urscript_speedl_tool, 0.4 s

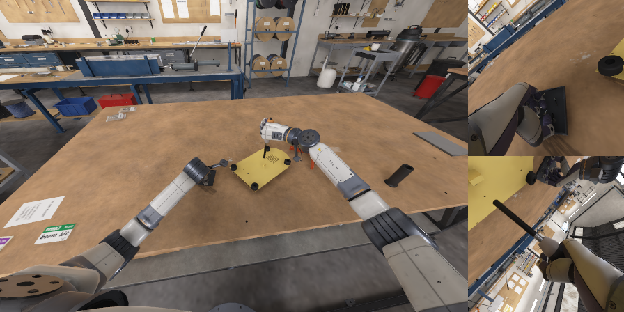R 138 368 623, -14 4 99, -98 11 -15, 0, tips 35 64 103, 20 38 68, 6 37 67, -9 33 64, -22 31 61. L -140 583 482, 5 100 7, 35 5 -94, 6, tips 17 -32 106, 18 -62 108, 6 -43 74, -10 -41 66, -21 -39 60. Base. Head 12 42. Camera 582, 0 67 74, 100 0 0

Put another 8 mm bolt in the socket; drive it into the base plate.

speedl(in_tool([0.000, 0.000, 0.000, 0.00, 0.00, 0.00]), a=5) # right
rq_move(255) # right
set_thumb([0.000, 0.000, 0.000]) # right
set_index([0.000, 0.000, 0.000]) # right
set_middle([0.000, 0.000, 0.000]) # right
set_ring([0.000, 0.000, 0.000]) # right
set_little([-0.004, 0.000, 0.003]) # right
speedl(in_tool([0.000, 0.000, 0.003, 0.00, 0.00, 0.00]), a=5) # left
rq_move(251) # left
set_thumb([0.000, -0.006, -0.003]) # left
set_index([0.000, 0.008, -0.005]) # left
set_middle([0.000, 0.000, -0.007]) # left
set_ring([0.000, 0.000, -0.008]) # left
set_little([0.000, 0.000, -0.006]) # left
set_base([0.000, 0.000, 0.000])
set_head([0.00, 0.00])
